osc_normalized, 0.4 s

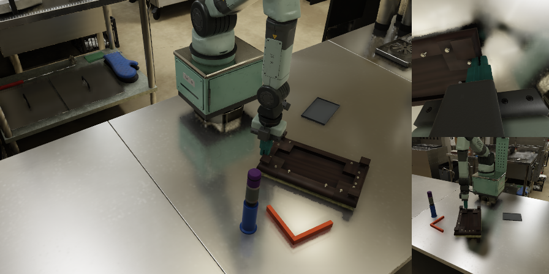R 332 -56 56, 0 0 -100, -89 -45 0, 3. Camera 972 -709 882, -63 42 -65, 56 83 0

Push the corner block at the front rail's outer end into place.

[-0.002, 0.000, -0.027, 0.000, 0.000, 0.000, 0.86]
